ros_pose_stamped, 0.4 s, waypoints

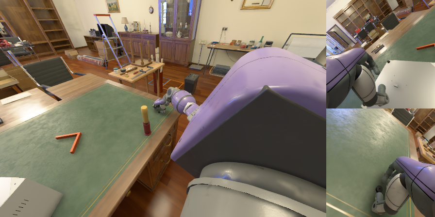R 480 -591 4, 0 0 -100, 100 -1 0, 15, tips 17 26 107, 17 68 108, 7 43 74, -10 40 66. L 543 218 313, 21 0 -98, -96 17 -20, 15, tips 17 -26 106, 17 -68 108, 6 -44 74, -10 -40 66. Base. Head -59 40. Camera 130 -73 563, 40 -65 -64, -85 -52 0
right_pose: {position: {x: 0.4796, y: -0.5908, z: 0.0037}, orientation: {x: -0.709, y: -0.705, z: -0.001, w: 0.002}}
right_gripper: {position: 0.0148}
right_thumb: {thumb_x: 0.0173, thumb_y: 0.0259, thumb_z: 0.1066}
right_index: {index_x: 0.0172, index_y: 0.0682, index_z: 0.1076}
right_middle: {middle_x: 0.0065, middle_y: 0.0432, middle_z: 0.0742}
right_ring: {ring_x: -0.0099, ring_y: 0.0401, ring_z: 0.0662}
left_pose: {position: {x: 0.5429, y: 0.2180, z: 0.3128}, orientation: {x: -0.640, y: 0.762, z: -0.069, w: 0.078}}
left_gripper: {position: 0.0151}
left_thumb: {thumb_x: 0.0170, thumb_y: -0.0256, thumb_z: 0.1064}
left_index: {index_x: 0.0174, index_y: -0.0678, index_z: 0.1077}
left_middle: {middle_x: 0.0064, middle_y: -0.0436, middle_z: 0.0742}
left_ring: {ring_x: -0.0097, ring_y: -0.0405, ring_z: 0.0659}
base: {forward: 0.0000, left: 0.0000, turn_left: 0.000}
head: {pan: -1.025, tilt: 0.699}

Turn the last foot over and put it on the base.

right_pose: {position: {x: 0.4797, y: -0.5907, z: -0.0062}, orientation: {x: -0.709, y: -0.705, z: -0.001, w: 0.002}}
right_gripper: {position: 0.0149}
right_thumb: {thumb_x: 0.0169, thumb_y: 0.0254, thumb_z: 0.1069}
right_index: {index_x: 0.0168, index_y: 0.0676, index_z: 0.1076}
right_middle: {middle_x: 0.0065, middle_y: 0.0432, middle_z: 0.0743}
right_ring: {ring_x: -0.0099, ring_y: 0.0401, ring_z: 0.0663}
left_gripper: {position: 0.0152}
left_index: {index_x: 0.0173, index_y: -0.0670, index_z: 0.1077}
left_middle: {middle_x: 0.0065, middle_y: -0.0436, middle_z: 0.0743}
left_ring: {ring_x: -0.0097, ring_y: -0.0405, ring_z: 0.0660}
base: {forward: 0.0001, left: 0.0003, turn_left: 0.000}
